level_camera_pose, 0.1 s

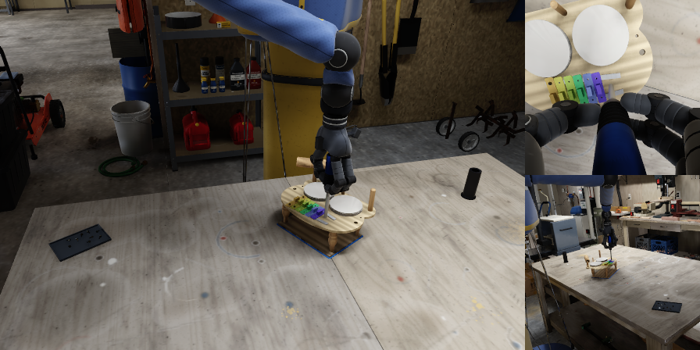R 178 596 978, 0 100 0, 44 0 -90, 18, tips 0 -22 158, 15 18 160, -15 19 160. Base. Camera 793, 0 50 87, 100 0 0
R544649495500600500544500410018t500500500i500500500m500500500 B500500500

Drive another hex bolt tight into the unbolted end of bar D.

R544649494500600500544500410003t500514494i500484490m500483489
